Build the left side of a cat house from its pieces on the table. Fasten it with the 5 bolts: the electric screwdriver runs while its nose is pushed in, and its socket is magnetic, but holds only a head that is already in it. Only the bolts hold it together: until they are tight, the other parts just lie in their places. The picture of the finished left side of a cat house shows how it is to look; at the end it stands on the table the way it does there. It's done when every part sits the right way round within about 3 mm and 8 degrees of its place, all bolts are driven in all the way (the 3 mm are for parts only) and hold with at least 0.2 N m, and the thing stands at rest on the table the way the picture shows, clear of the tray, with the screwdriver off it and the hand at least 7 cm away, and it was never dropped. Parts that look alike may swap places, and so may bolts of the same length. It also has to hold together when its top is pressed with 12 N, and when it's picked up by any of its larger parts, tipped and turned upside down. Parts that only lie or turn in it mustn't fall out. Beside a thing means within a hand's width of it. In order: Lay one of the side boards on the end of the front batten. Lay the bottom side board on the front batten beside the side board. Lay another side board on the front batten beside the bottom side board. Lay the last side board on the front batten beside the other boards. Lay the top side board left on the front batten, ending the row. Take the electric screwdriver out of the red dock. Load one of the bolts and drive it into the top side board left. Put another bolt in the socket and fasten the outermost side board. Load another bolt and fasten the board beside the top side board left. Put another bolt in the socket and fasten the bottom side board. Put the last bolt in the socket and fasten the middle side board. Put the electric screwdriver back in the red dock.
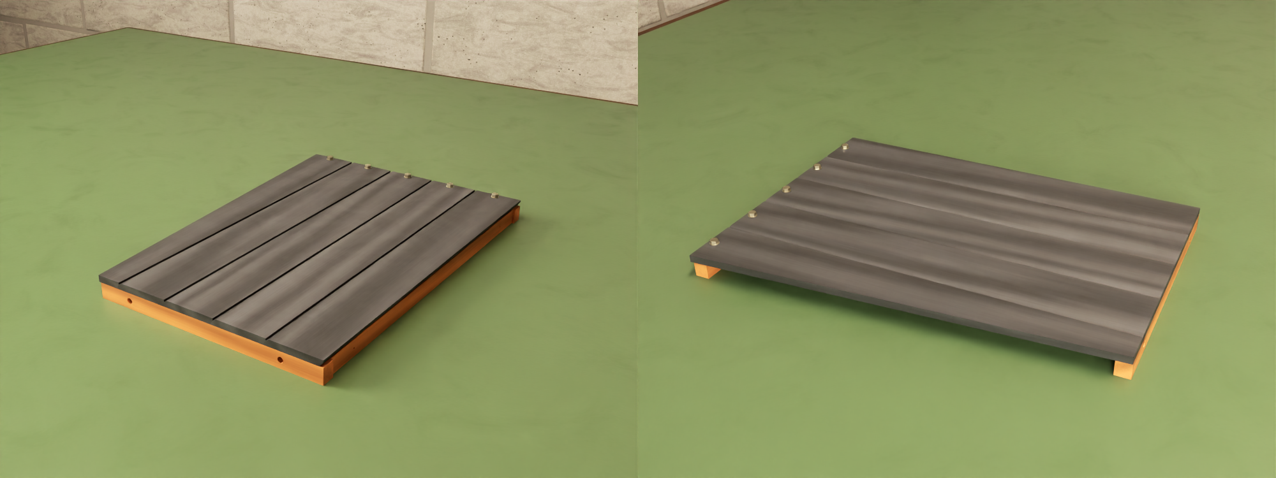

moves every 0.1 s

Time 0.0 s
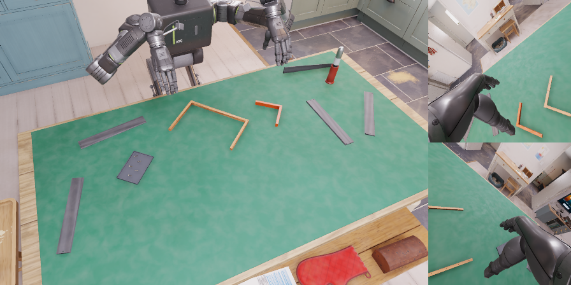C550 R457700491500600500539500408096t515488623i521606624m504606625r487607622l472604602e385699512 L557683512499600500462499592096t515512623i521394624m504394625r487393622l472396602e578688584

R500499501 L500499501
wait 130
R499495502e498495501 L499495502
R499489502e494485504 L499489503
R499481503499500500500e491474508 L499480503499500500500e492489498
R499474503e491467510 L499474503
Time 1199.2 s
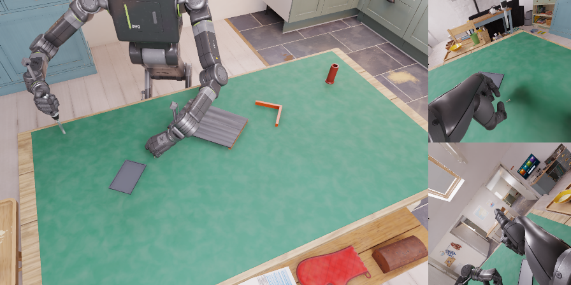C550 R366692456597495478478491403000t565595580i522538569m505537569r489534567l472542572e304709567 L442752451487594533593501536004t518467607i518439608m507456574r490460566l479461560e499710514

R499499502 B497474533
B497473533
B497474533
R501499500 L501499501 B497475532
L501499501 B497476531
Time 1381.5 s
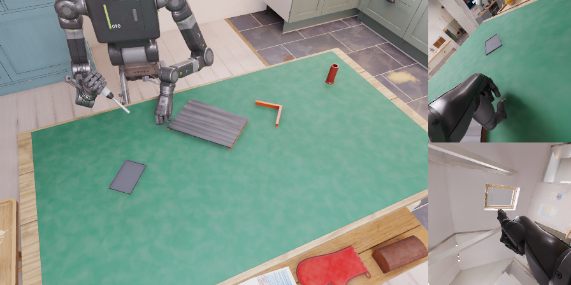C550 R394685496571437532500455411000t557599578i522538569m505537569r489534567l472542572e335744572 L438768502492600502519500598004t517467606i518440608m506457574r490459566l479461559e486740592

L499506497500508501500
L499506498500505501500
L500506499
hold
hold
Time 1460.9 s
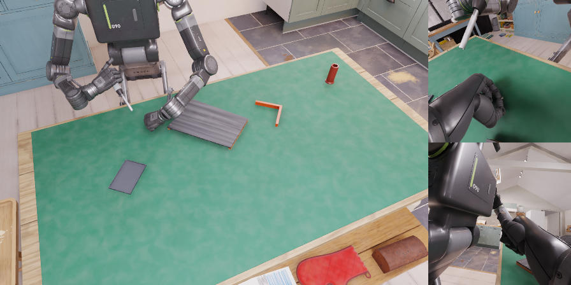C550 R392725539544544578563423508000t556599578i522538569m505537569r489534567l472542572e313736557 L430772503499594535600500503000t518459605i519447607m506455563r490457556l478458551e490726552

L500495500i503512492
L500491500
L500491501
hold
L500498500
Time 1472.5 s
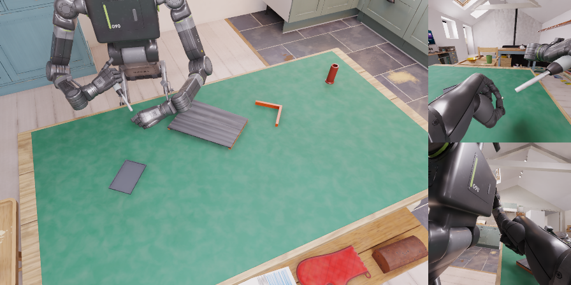C550 R393725539544544578563423508000t556599578i522538569m505537569r489534567l472542572e313736557 L415748487432569524561536571000t518459605i519447607m506455563r490457556l478458551e484734563

L495494511484485520500
L495494509485486518500
L496495508489490513500
L496495507494494507500
L498497504498498503500
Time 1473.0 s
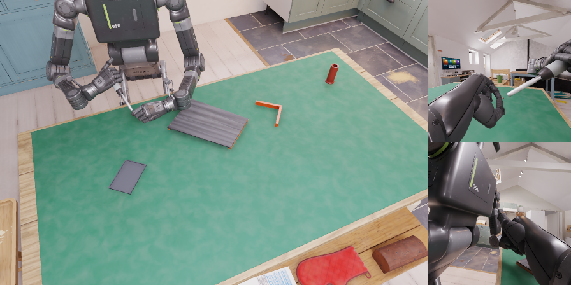C550 R392725539544544578563423508000t556599578i522538569m505537569r489534567l472542572e313736557 L412744490416554499538560570000t518459605i519447607m506455563r490457556l478458551e476742582

L499499502
L500500500
hold
hold
hold
hold
L501499500
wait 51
L499499501
L496498502
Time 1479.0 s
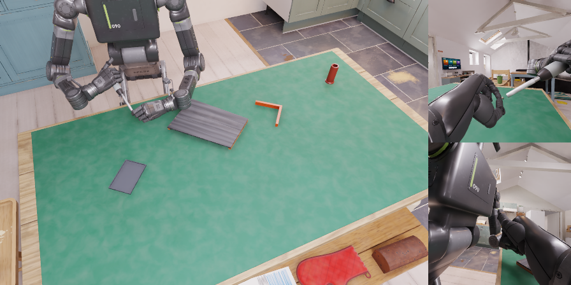C550 R392725539544544578563423508000t556599578i522538569m505537569r489534567l472542572e313736557 L412744490416554499537560570000t518459605i519447607m506455563r490457556l478458551e476742583

L494497503
L495497503
L497497503
L499497502
L499498501
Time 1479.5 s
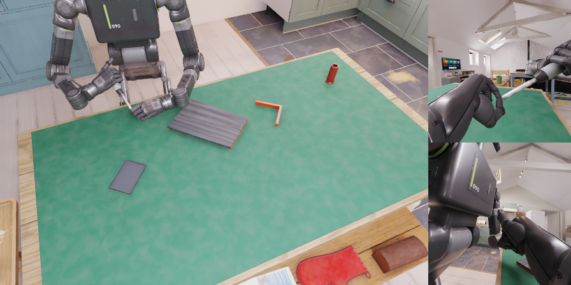C550 R392725539544544578563423508000t556599578i522538569m505537569r489534567l472542572e313736557 L410743492416554499537560570000t518459605i519447607m506455563r490457556l478458551e475742584

hold
hold
hold
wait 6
L500498500
L501497500
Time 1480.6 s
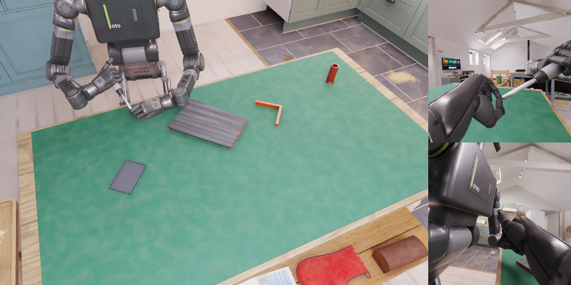C550 R392725539544545578563423508000t556599578i522538569m505537569r489534567l472542572e313736557 L410743492416554499537560571000t517459605i519447607m506455563r490457556l478458551e475742584

L500497500
L499499500
L498501500
L498502500
L499502501
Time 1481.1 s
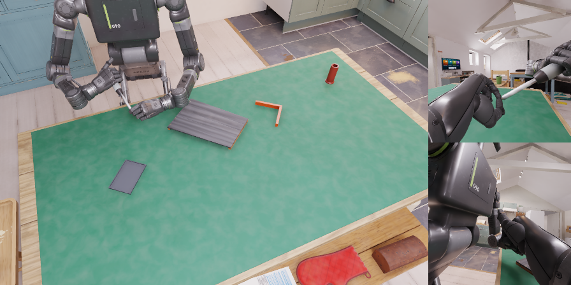C550 R392725539545545578563423508000t556599578i522538569m505537569r489534567l472542572e313736557 L409743492416554499537560570000t517459605i519446607m506455563r490457556l478458551e475742584

L500502502
L501501503
hold
L502500502
L502500501
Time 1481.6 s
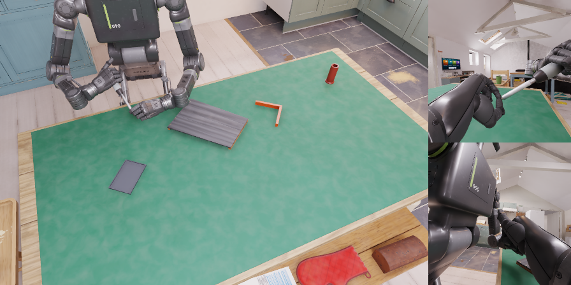C550 R392725539544544578563423508000t556599578i522538569m505537569r489534567l472542572e313736557 L410743492416553499537560570000t517459605i519446607m506455563r490457556l478458551e475742584

L502499500
L502497499
hold
L501497499t503487492
L500497498
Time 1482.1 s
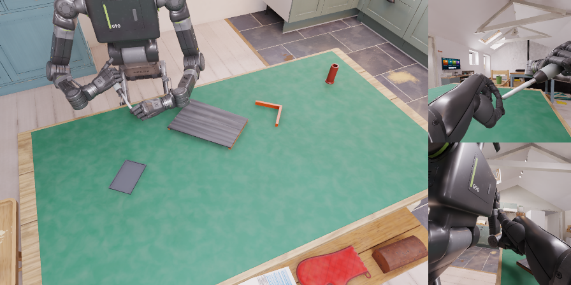C550 R393725539544544578563423508000t556599578i522538569m505537569r489534567l472542572e313736557 L410743492416554499537560570000t517459605i519446607m506455563r490457556l478458551e476742584

L499498497
L498499498
L498500500
L499500501502501498500
L499500501505504494500
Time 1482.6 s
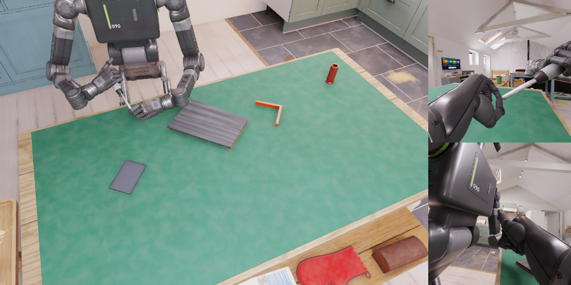C550 R392725539545545578563423508000t556599578i522538569m505537569r489534567l472542572e313736557 L410743492416554500538559571000t517459605i519447607m506455563r490457556l478458551e476742583

L499499499507506491500
L499499499508507491500
L500499499508507491500
L501499500508507491500
L500499500507507491500
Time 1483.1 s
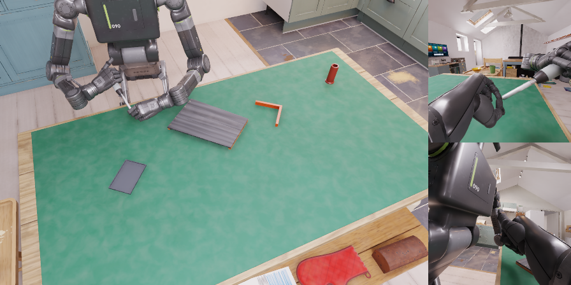C550 R392725539545545578563423508000t556599578i522538569m505537569r489534567l472542572e313736557 L410743492426565517554543572000t517459605i519447607m506455563r490457556l478458551e482738573

L500499499507507491500
L500499499505505493500
hold
hold
L500499501500500500500
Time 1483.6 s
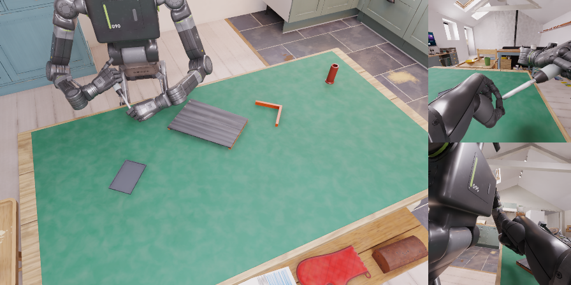C550 R393725539544544578563423508000t556599578i522538569m505537569r489534567l472542572e313736557 L410744492434571526563533571000t517459605i519447607m506455563r490457556l478458551e484736567

hold
hold
hold
hold
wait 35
Lt502492495i502508495
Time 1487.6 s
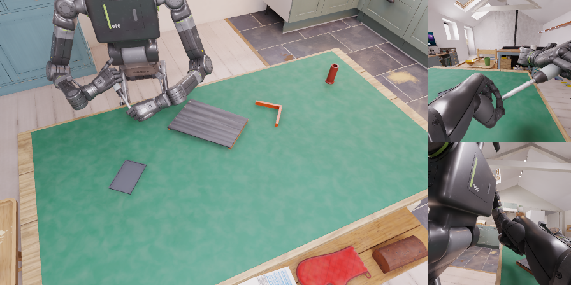C550 R393725539544544578563423508000t556599578i522538569m505537569r489534567l472542572e313736557 L410744492434571526563533571000t518459605i519447607m506455563r490457556l478458551e484736567

Lt500499499i500502499
Lt500501500i500499500
L500500500t499502500i498498500
Lt499502500i499497500
Lt500503500i499497500
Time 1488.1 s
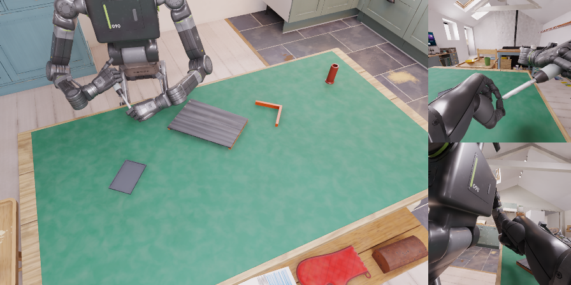C550 R392725539544544578563423508000t556599578i522538569m505537569r489534567l472542572e313736557 L410744492434571526563533571000t517461606i519444607m506455563r490457556l478458551e484736567

Lt500503500i499497500
Lm500501504r500501504l500501503
Lt500502501i500498501m500502507
Lm500501508r500502507l501502506
L501499500t500502501m500502504l500501503
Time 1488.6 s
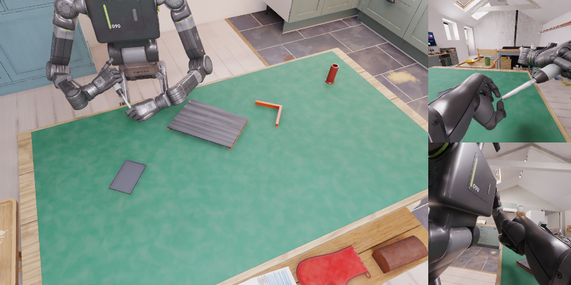C550 R392725539544544578563423508000t556599578i522538569m505537569r489534567l472542572e313736557 L410744492434570526563533571001t517465606i519441608m506457570r490459562l479460555e484736567

L502499499t500501500i500499500m500501503r500500504l500500503
L504498498t500502500m500500502r500500502l500500502
L508497495t500501500m500499503r500500502
R503498500500500500500 L513495492t500501500i499499500
R510497499502501501500 L519493488r500500502l500500501
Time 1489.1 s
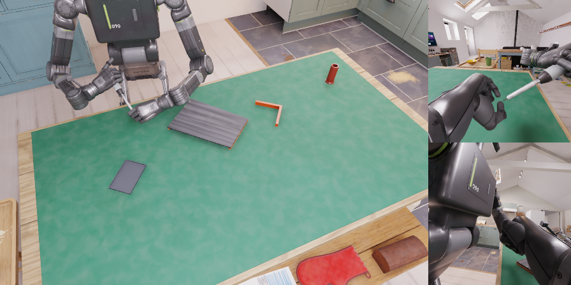C550 R393725539544544578563423507000t556599578i522538569m505537569r489534567l472542572e314736557 L413743490434570526563533571003t517466606i518440608m506457573r490459565l478460558e485735566

R520494497505502503500 L523492487
R531489496509503506500 L526492488l501501501
R541485496511504507500 L529492493501499499500
R547483495513506508500 L535496501502497497500
R550482495514506509500 L538500510502495495500
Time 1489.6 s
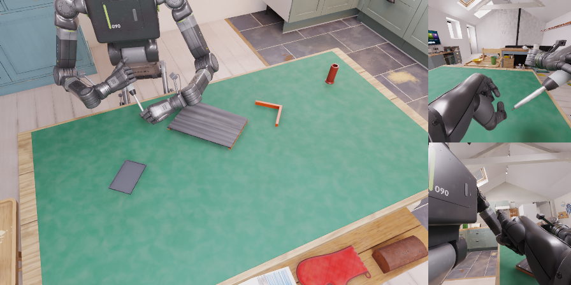C550 R411719537545533583571431489000t556599578i522538569m505537569r489534567l472542572e323739553 L428740486435572526562530573004t517467606i518439608m506457574r490459566l479461559e492731564

R550482497514506509500 L539505518502494493500
R550482498514506509500 L537509524503493492500
R550482498515507509500e524501489 L536511527503493492500
R549482496515507509500e518496482 L535511528503493493500
R549483495514507508500e514491474 L536511527504493493500
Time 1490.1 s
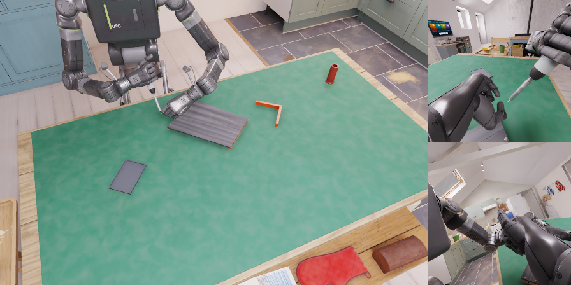C550 R437710535549518586579449466000t556599578i522538569m505537569r489534567l472542572e336739547 L448745498442579521555519581004t517467606i518439608m506457574r490459566l479461559e504728580

R548483494514506508500e517491474 L536511526504493492500
R549484493515506509500 L538511528504493492500
R549486494515507509500 L538511529503493492500
R548491496516507510500 L537513528503493492500
R542498498516507510500 L531515524503493492500
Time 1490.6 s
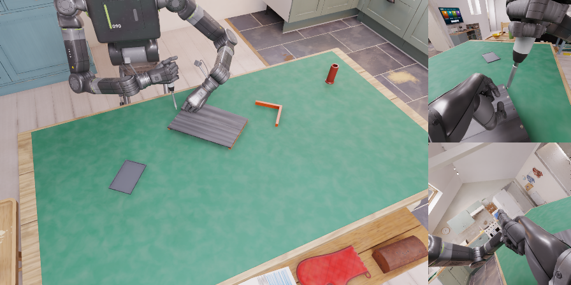C550 R462703532555502583581473448000t556599578i522538569m505537569r489534567l472542572e348736537 L468752511450585519546507588004t517467606i518439608m506457574r490459566l479461559e514720599

R533506498515507510500 L524519518503493493500
R522514497513506508500 L517520512503494494500
R511516497508504505500 L509517506502496495500
R504515498504502503500 L503511503502498497500
R500510499
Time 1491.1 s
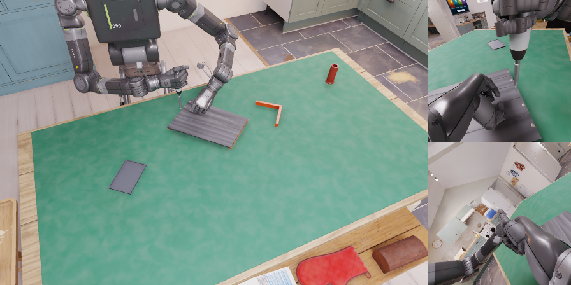C550 R471710531561494579579490439000t556599578i522538569m505537569r489534567l472542572e353736538 L475761516456588519539500592004t517467606i518439608m506457574r490459566l479461559e516717606

R499506500
hold
hold
R499499499
hold
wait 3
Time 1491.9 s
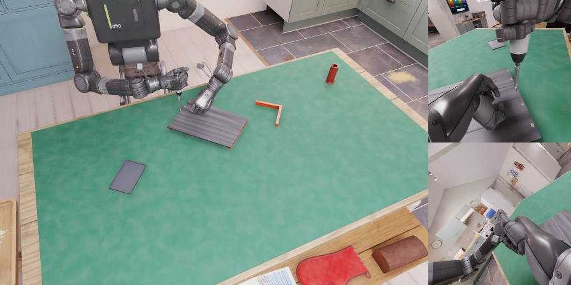C550 R471711531561494579579490439000t556599578i522538569m505537569r489534567l472542572e353737539 L475761516456588519539500592004t517467606i518439608m506457574r490459566l479461559e516718606

hold
hold
hold
hold
hold
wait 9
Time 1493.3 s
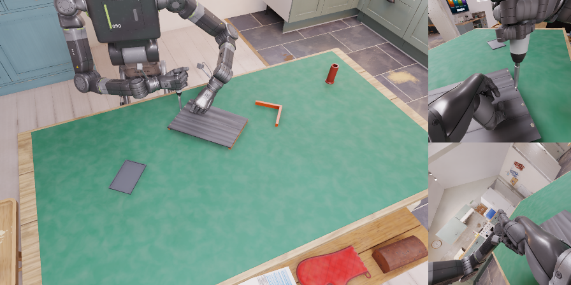C550 R471711531561494579579490439000t556599578i522538569m505537569r489534567l472542572e353737539 L475761516456588519539500592004t517467606i518439608m506457574r490459566l479461559e516718606

hold
hold
hold
hold
hold
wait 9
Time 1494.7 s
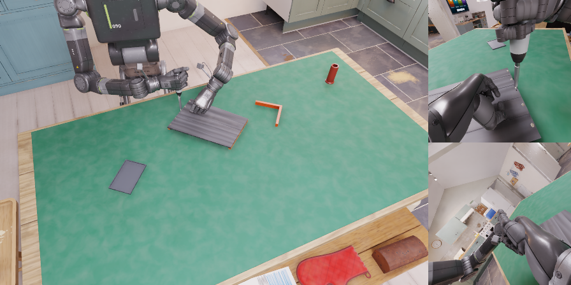C550 R471711531561494579579490439000t556599578i522538569m505537569r489534567l472542572e353737539 L475761516456588519539500592004t517467606i518439608m506457574r490459566l479461559e516718606

hold
hold
hold
hold
hold
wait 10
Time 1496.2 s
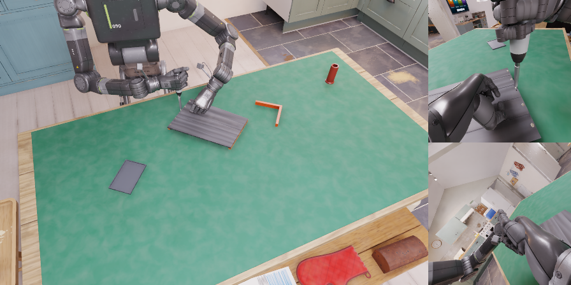C550 R471711531561494579579490439000t556599578i522538569m505537569r489534567l472542572e353737539 L475761516456588519539500592004t517467606i518439608m506457574r490459566l479461559e516718606

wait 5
R499499500
R498501501
R497503501
R497505500
R497505499
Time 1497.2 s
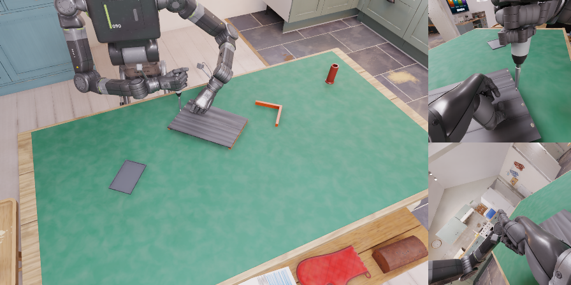C550 R470712531561494579579490439000t556599578i522538569m505537569r489534567l472542572e353737540 L475761516456588519539500592004t517467606i518439608m506457574r490459566l479461559e516718606

R498505499
R499505500
R500504500
R499503500
hold
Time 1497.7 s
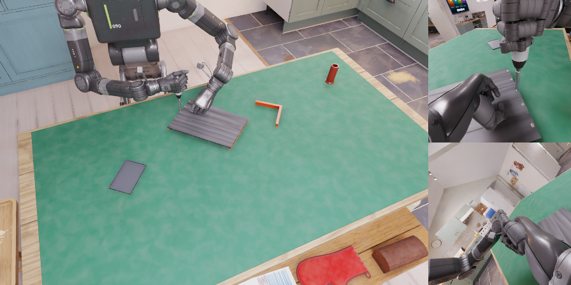C550 R470715531561494579579490439000t556599578i522538569m505537569r489534567l472542572e353738542 L475761516456588519539500592004t517467606i518439608m506457574r490459566l479461559e516718606

R499501500
hold
hold
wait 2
R499500499i500501499m500501499r500501499
R499501499
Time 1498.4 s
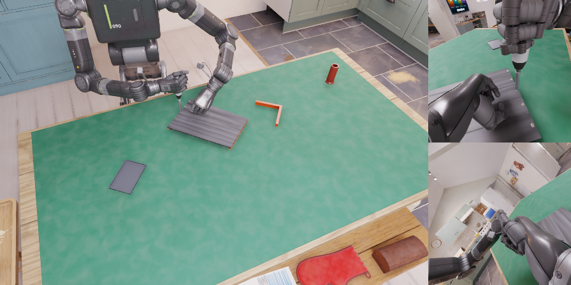C550 R470716531561494579579490439000t556599578i522538569m505537570r489534567l472542572e353738542 L475761516456588519539500592004t517467606i518439608m506457574r490459566l479461559e516718606

R499503500i500502495m500503494r500502495
R500505502t499500500e499500501
R500505502
R500506502t499500500
R500505501m500503494
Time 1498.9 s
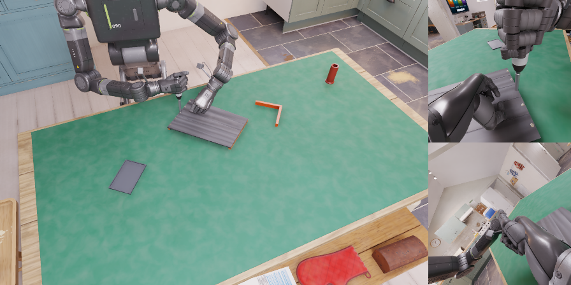C550 R470717532561496579579490439000t555599578i522538568m505537569r489534567l472542572e353738542 L475761516456588519539500592004t517467606i518439608m506457574r490459566l479461559e516717606

hold
hold
R499503499i500502495
hold
R500504499l500500498
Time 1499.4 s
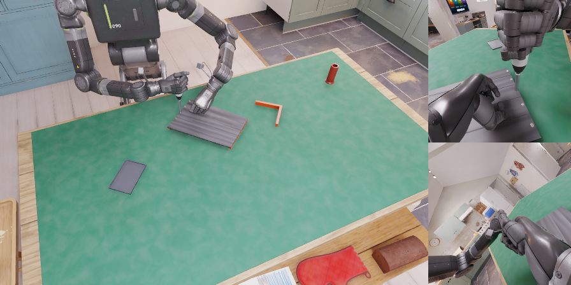C550 R471718532561496579579490439000t555600578i522538568m505537569r489534566l472542572e353738542 L475761516456588519539500592004t517467606i518439608m506457574r490459566l479461559e516717606

hold
Rr499502495
Rm500503494l500500498
hold
hold
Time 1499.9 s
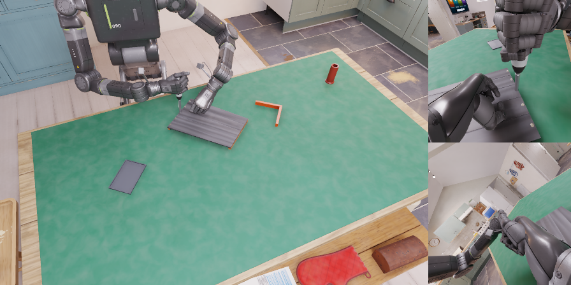C550 R471718532561496579579490439000t555600578i522538568m505536569r489533566l472542571e353738542 L475761516456588519539500592004t517467606i518439608m506457574r490459566l479461559e516717606

Ri500502495
R499504500l500500498
R498504499
Rm500503494
R498503500r500502495
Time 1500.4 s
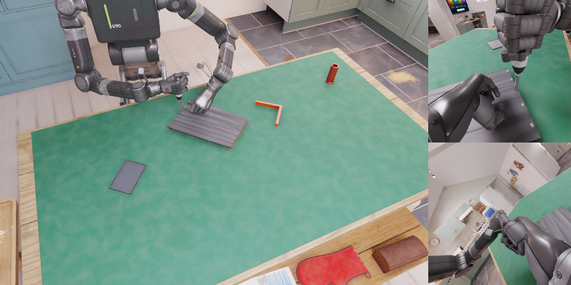C550 R471718532561496579579490439000t555600578i522537568m505536569r489533566l472541571e353738542 L475761516456588519539500592004t517467606i518439608m506457574r490459566l479461559e516717606

hold
hold
R499503499
Ri500502495l500500498
R499503499
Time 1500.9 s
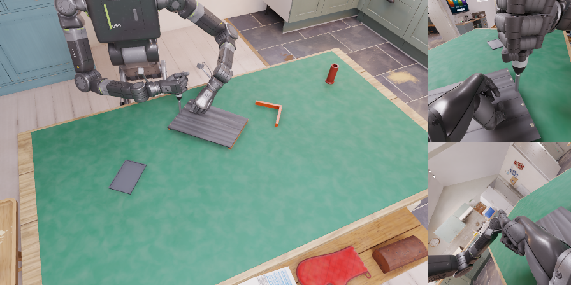C550 R471718532561496579579490439000t555600578i522537568m505536568r489533566l472541571e353738542 L475761516456588519539500592004t517467606i518439608m506457574r490459566l479461559e516717606

hold
R499504500
Rm500503494
hold
hold
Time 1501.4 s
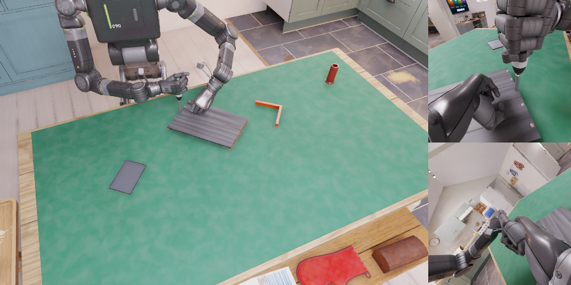C550 R471718532561496579579490439000t555600578i522537567m505536568r489533565l472541571e353738542 L475761516456588519539500592004t517467606i518439608m506457574r490459566l479461559e516717606

R500504499l500500498
hold
hold
R499503500
Rl500500498
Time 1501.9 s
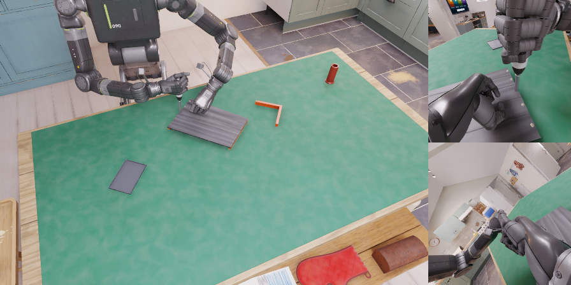C550 R471719532561497579579490439000t555600578i522537567m505536568r489533565l472541571e353738542 L475761516456588519539500592004t517467606i518439608m506457574r490459566l479461559e516717606

hold
hold
Rt501500500i500502495m500504494r499503495l500500498
Rt502499501
hold
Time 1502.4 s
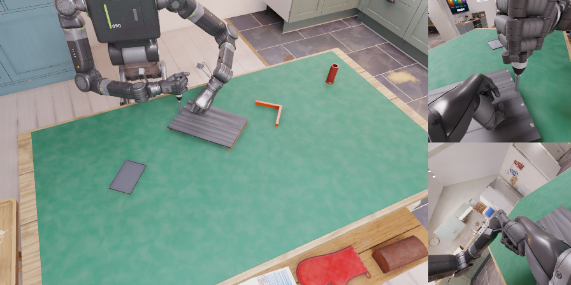C550 R471719532561497579579490439000t556599578i522536566m505535567r489532564l472540571e353738542 L475761516456588519539500592004t517467606i518439608m506457574r490459566l479461559e516717606

hold
Rt504499501
Rt506498501
Rt506497501
R498502499
R497500497
